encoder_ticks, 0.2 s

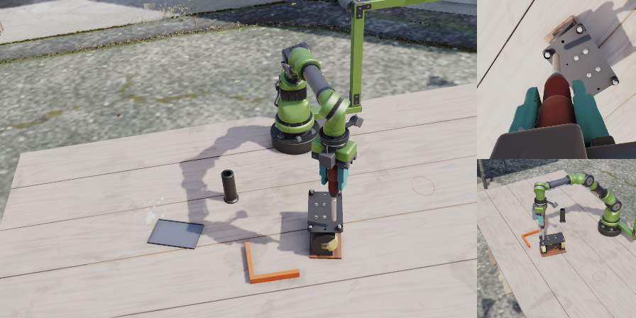R joints 6 38 15 49 -47 114 8, 520 5 268, 0 0 -100, -65 -76 0, 35. Camera 1516 -245 1210, -77 2 -64, 11 99 -11
2121,2486,2219,2609,1511,3348,2135,35

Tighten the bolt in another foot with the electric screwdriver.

2119,2488,2220,2605,1511,3349,2137,0
